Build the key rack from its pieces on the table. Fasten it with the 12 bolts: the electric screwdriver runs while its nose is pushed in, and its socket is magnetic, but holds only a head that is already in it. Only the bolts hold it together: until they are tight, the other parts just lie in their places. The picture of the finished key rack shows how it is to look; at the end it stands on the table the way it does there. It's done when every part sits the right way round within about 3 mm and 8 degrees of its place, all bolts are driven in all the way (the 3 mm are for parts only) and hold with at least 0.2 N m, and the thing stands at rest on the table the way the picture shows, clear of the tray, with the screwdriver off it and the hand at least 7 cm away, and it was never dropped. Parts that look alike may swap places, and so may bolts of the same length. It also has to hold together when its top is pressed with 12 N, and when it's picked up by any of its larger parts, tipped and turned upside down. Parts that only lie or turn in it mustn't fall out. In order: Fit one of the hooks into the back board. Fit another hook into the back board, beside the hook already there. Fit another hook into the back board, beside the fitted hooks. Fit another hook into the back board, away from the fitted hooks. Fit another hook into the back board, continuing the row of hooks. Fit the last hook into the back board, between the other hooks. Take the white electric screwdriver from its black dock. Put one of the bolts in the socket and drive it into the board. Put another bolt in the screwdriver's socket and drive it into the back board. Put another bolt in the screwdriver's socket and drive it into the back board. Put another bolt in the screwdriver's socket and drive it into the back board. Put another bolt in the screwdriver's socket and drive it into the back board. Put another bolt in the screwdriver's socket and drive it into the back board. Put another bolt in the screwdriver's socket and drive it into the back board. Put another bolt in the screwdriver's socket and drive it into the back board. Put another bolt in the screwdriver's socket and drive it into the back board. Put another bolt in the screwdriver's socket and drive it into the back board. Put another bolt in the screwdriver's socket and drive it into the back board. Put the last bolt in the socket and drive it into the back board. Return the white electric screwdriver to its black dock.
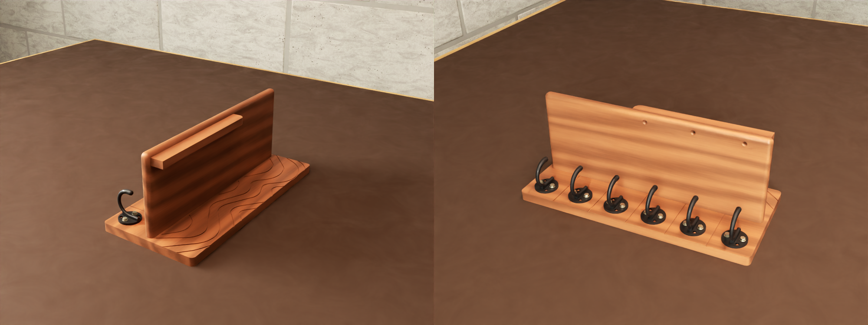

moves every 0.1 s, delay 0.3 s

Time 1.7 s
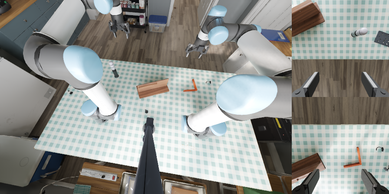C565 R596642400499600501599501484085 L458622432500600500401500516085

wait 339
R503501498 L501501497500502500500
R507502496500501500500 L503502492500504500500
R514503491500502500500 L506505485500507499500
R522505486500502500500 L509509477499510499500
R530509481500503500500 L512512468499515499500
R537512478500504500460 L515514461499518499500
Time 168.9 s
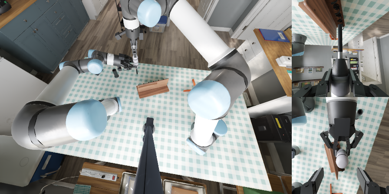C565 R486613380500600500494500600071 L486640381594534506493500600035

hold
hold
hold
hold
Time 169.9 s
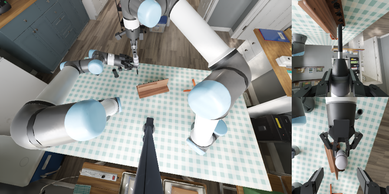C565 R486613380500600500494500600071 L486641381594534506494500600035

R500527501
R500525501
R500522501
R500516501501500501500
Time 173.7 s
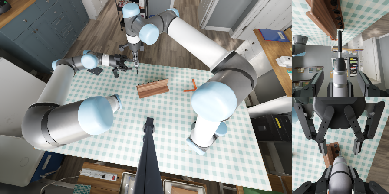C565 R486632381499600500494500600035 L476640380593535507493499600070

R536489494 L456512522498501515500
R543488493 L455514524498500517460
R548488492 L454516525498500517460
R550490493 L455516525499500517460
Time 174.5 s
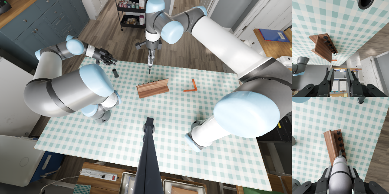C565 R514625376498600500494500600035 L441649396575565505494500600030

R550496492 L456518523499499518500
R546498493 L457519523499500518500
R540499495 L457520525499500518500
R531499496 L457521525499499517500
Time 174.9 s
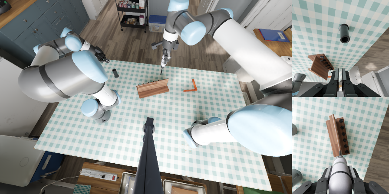C565 R537623372498600501494499600035 L421656406557582503494500600006

R521499497 L457523525499499518500
R513499498 L458523524499500518500
L459522523500500517500
L463521520500500516500
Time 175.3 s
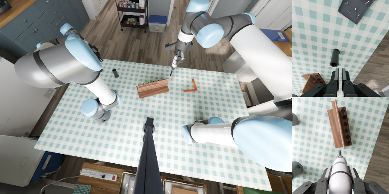C565 R555623370498600501494499600035 L403665417535593502494500600006

L468518516500500514500
L474515513500499511500
L483510509500499508500
L491507506500500505500
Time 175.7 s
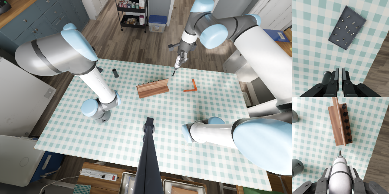C565 R558623369499600501494499600035 L385674426513599500494501600006

L496503503
hold
hold
hold
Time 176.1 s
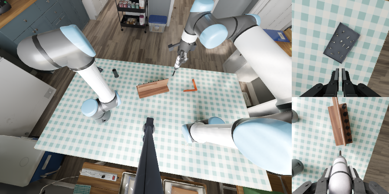C565 R558623369499600501494499600035 L377679430501600500494500600006

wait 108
L499501500500501500500
L497504500500504500500
L494509499500509500500
L490516499500515499500
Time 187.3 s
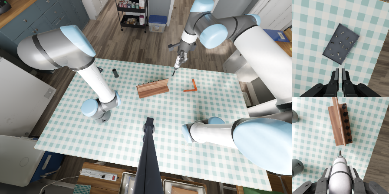C565 R558623369499600501494499600035 L377680430501600500494500600006

L487522498500522498500
L484527496499527498500
L483530495499529498500
L485530496500526498500
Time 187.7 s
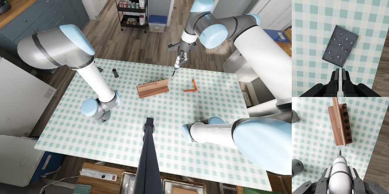C565 R558623369499600501494499600035 L374683430501600500507500600006

L488528497501521499500
L492522498501514499500
L495516498500509500500
L498510499
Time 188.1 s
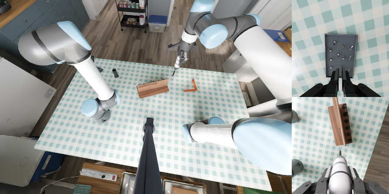C565 R558623369499600501494499600035 L367696429504600497546500589006

L500505500500501500500
L500502501
hold
L500500500
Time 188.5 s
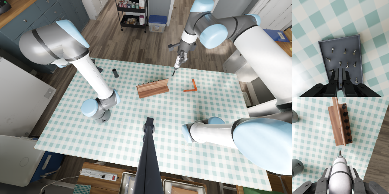C565 R558623369499600501494499600035 L365704428504600497559500580006

hold
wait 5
L500502500
L500505500
L501507500
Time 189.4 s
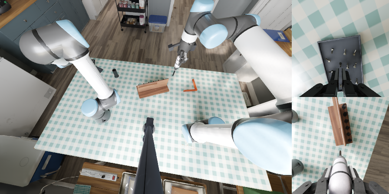C565 R558623369499600501494499600035 L365704428505600497559500581006

L501506500
L500506500
L499506500
L500504500
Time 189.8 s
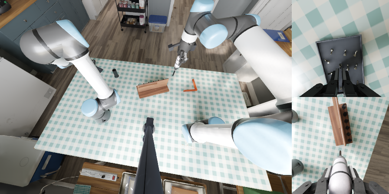C565 R558623369499600501494499600035 L365706428505600497559500581006

L500502500
hold
hold
hold
hold
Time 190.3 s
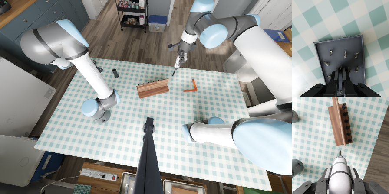C565 R558623369499600501494499600035 L365708428504600497559500581006

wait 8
L499501500500500500495
hold
hold
hold
hold
hold
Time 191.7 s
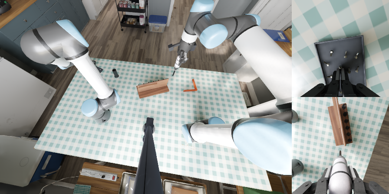C565 R558623369499600501494499600035 L365708428504600497559500581002

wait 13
R497498503 L501498500
R493498506 L501495500
R487498512500499500500 L503489500499498500500
R481498517 L506484499498496499500
R474499523500499500500 L513479498497493499500
R469500527500498500500 L521476496495489498500
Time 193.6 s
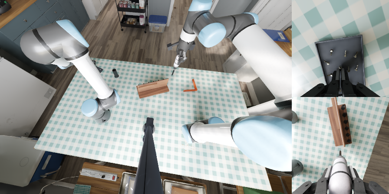C565 R556623371499600500494499600035 L365707428504600497559500581002

R466503530 L532475495492483497500
R465505531500499501500 L540476495490479496500
R468507528500499501500 L545477494488477496500
R473508522 L548477493486475497500
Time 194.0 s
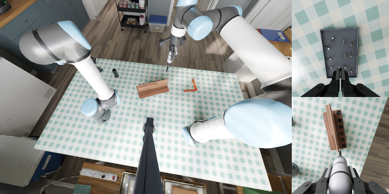C565 R544623382500600500492500600035 L372697427507599492547503588002

R481508516501499501500 L551480491485475498500
R488507511 L553482490485475498500
R494505506 L554484491485475499500
R498504502 L554485491484475500500
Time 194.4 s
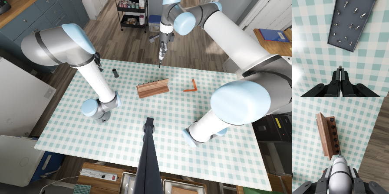C565 R531626393500600500491500600035 L392687424515597479514519597002

L553486492483476501500
R500500500 L553486492482477501500
L554487492482477502500
L553488492482477503500
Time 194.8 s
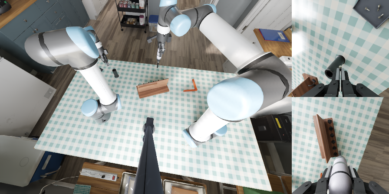C565 R529629395499600501490499600035 L415680419525591466478540589002

L555490492481478504500
L556491492480479505500
L555491492479479505500
L554491492479480506500
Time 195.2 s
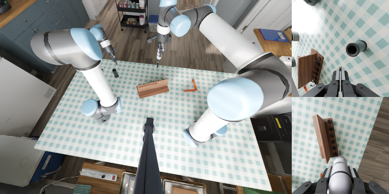C565 R529629395499600501490499600035 L438675415534582453449558564002

L553492492479481507500
L554494492478482508500
L554496492478482508500
L555497493478483509500
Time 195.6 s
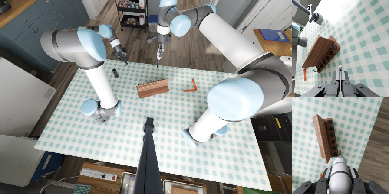C565 R529629395499600501490499600035 L462671411541570442428564527002

L555499492477484510500
L555501491476486510500
L554502491476486510500
L553502492477487511500
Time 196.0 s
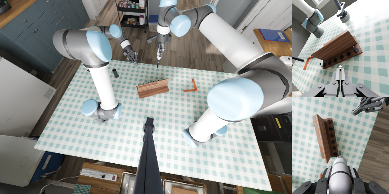C565 R529629395499600501490499600035 L486669408548557433417555488002

L552503493477489511500
L550505493477490511500
L544506494480491510500
L536505495484493508500
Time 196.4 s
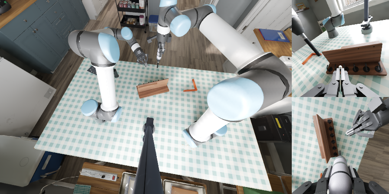C565 R529629395499600501490499600035 L509669403552541425415530457002

L524504496489495505500
L515503497492497503500
L507502499
hold
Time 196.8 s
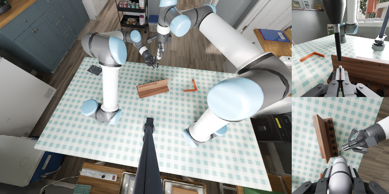C565 R529629395499600501490499600035 L526671401556529422418504443002

hold
hold
hold
hold
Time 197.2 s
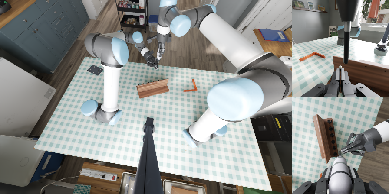C565 R529629395499600501490499600035 L529672400557526422419500442002

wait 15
R501500502
R503501504
R504502505
R504503505
R503503503
R501503501 L500499500
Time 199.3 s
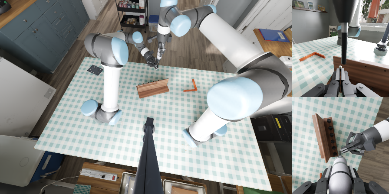C565 R530629396499600501490499600035 L529672400557526422419500442002

R500502500
R500501501
hold
R499500501
